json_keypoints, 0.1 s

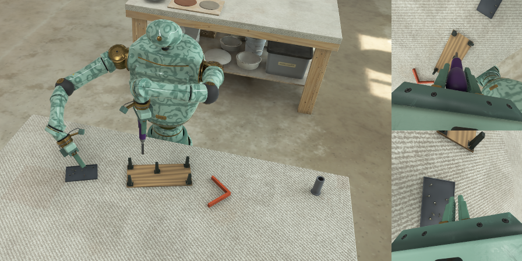R 594 -255 80, 16 58 -80, 65 55 52, 8. L 522 16 309, 0 -1 -100, -82 -57 0, 35. Base. Camera 1794 445 1441, -75 -12 -65, -21 98 7
{"right": {"points": [575.3, -324.2, 176.2, 584.8, -262.8, 72.5, 603.2, -247.1, 87.4]}, "left": {"points": [521.8, 16.5, 428.8, 499.7, -0.1, 308.8, 544.9, 31.4, 308.7]}, "base": [0.0, 0.0, 0.000]}

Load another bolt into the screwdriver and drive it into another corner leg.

{"right": {"points": [578.2, -306.8, 179.7, 572.8, -280.1, 61.2, 597.5, -252.9, 72.5]}, "left": {"points": [521.6, 16.9, 429.8, 503.6, 3.1, 309.9, 540.6, 28.8, 309.8]}}
